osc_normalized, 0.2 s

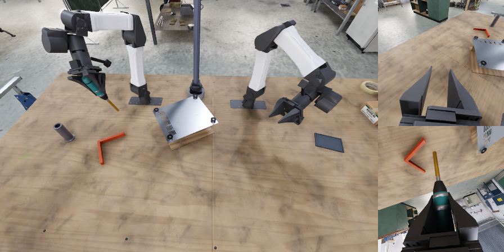R 299 -365 272, 59 23 -77, -11 97 21, 33. L 349 320 215, 57 -70 -44, -81 -56 -15, 40. Camera 806 51 719, -62 -8 -78, -8 100 -4

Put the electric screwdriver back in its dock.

[0.039, -0.223, 0.008, -0.047, 0.009, -0.197, 0.39, 0.000, 0.000, 0.000, 0.000, 0.000, 0.000, -0.05]
